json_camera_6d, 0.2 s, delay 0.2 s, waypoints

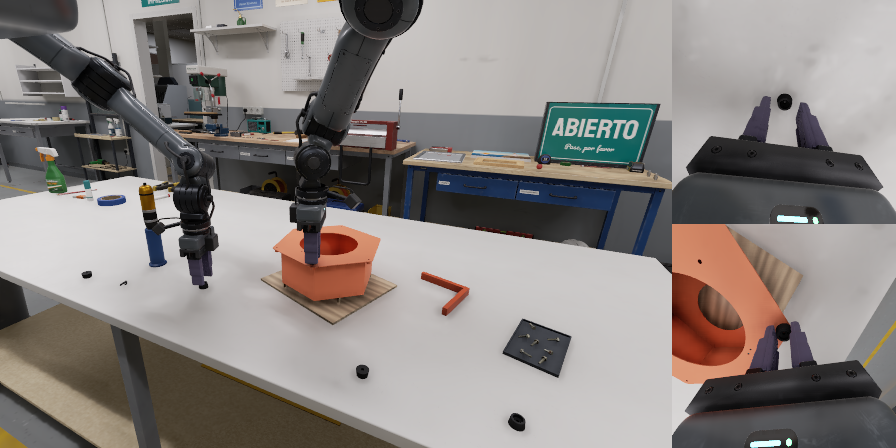R -52 68 757, -2 94 33, -10 33 -94, 21. L -343 133 883, -2 94 34, 9 -33 94, 38. Base. Camera 1221, 2 -94 -33
{"right": {"position": [-0.052, 0.068, 0.757], "rotation": [0.995, 0.046, -0.085, -0.096, 0.328, -0.940], "gripper": 0.021}, "left": {"position": [-0.343, 0.133, 0.883], "rotation": [-0.996, -0.047, 0.078, 0.090, -0.333, 0.939], "gripper": 0.038}, "base": [0.000, 0.000, 0.000]}

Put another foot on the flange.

{"right": {"position": [-0.052, 0.076, 0.760], "rotation": [0.995, 0.045, -0.087, -0.097, 0.330, -0.939], "gripper": 0.011}, "left": {"position": [-0.345, 0.149, 0.891], "rotation": [-0.995, -0.037, 0.088, 0.095, -0.329, 0.939], "gripper": 0.038}, "base": [0.000, 0.000, 0.000]}
